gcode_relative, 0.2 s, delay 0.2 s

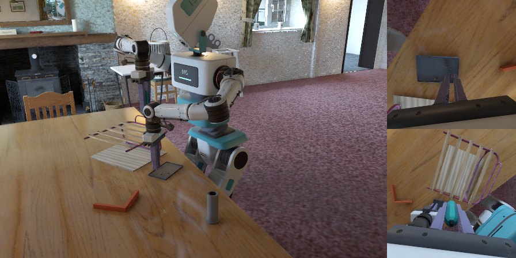R 381 11 1045, 0 0 -100, -87 -50 0, 28. L 419 145 805, 0 0 -100, 82 57 0, 12. Base. Camera 1086 1335 1477, -56 -76 -35, -80 60 -2

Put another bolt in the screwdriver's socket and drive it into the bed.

T1 G91 G1 X-0.2 Y-0.1 Z-2.8 A0.0 B0.0 C0.0 S0.0
